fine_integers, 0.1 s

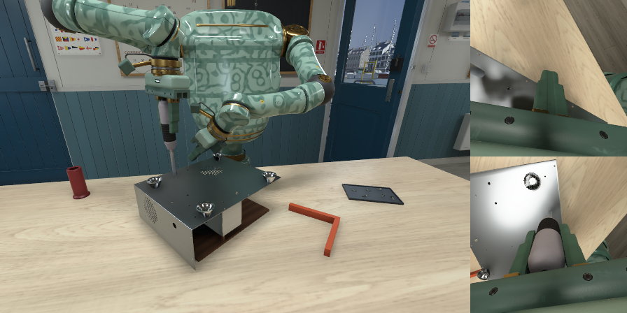R 426 -210 245, -1 -7 -100, -73 -68 6, 31. L 340 -162 131, -39 -59 -71, -84 55 0, 0. Base. Camera 980 -120 364, -93 13 -35, 14 99 -1
42644,-20970,24522,28159,-12202,233,3088,34019,-16200,13104,11425,-21212,4728,0,0,0,0

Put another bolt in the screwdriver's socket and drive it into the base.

42665,-20952,24204,27767,-11920,73,5,34093,-16158,13076,11422,-21205,4727,0,-1,2,-2
